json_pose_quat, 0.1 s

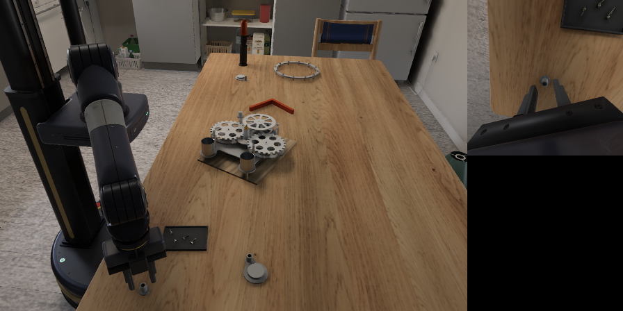R 379 -573 801, -1 0 -100, 86 50 0, 34. Base. Camera 622 -996 1439, -9 81 -57, 99 12 1
{"arm": {"position": [0.379, -0.573, 0.801], "rotation": [0.004, -0.499, -0.867, 0.001], "gripper": 0.034}, "base": [0.000, 0.000, 0.000]}

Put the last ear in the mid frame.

{"arm": {"position": [0.378, -0.573, 0.788]}}
